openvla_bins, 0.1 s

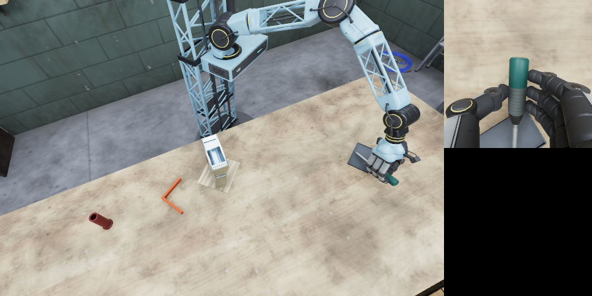R 709 109 944, 21 80 56, -94 32 -11, 25, tips 0 -26 175, 30 23 178, 0 23 178, -30 22 178. Base. Camera 970, -10 -56 -82

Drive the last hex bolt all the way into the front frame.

119 129 128 130 137 140 17 128 128 128 128 128 128 128 128 128 128 128 128 128 128 128
